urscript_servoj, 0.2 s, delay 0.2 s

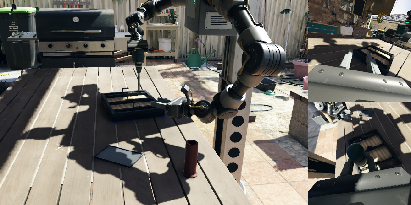R joints 64 47 -91 123 -36 -2 -122, 380 -76 221, -6 77 -63, 100 8 0, 36. L joints -22 60 -55 103 45 31 -140, 312 323 131, 81 -58 -2, -58 -81 1, 40. Torso joints 839. Base. Camera 407 1458 543, -7 -94 -34, -100 7 2
servoj([1.1211, 0.8162, -1.5851, 2.1442, -0.6273, -0.0361, -2.1219]) # right
rq_move(172) # right
servoj([-0.3758, 1.0483, -0.9676, 1.7970, 0.7842, 0.5480, -2.4469]) # left
rq_move(161) # left
set_torso([0.839])
set_base([0.000, 0.000, 0.0000])

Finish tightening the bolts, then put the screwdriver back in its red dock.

servoj([1.1330, 0.8105, -1.5794, 2.1333, -0.6338, -0.0225, -2.1136]) # right
rq_move(194) # right
servoj([-0.3758, 1.0478, -0.9676, 1.7959, 0.7844, 0.5490, -2.4465]) # left
set_base([0.000, 0.000, -0.0001])
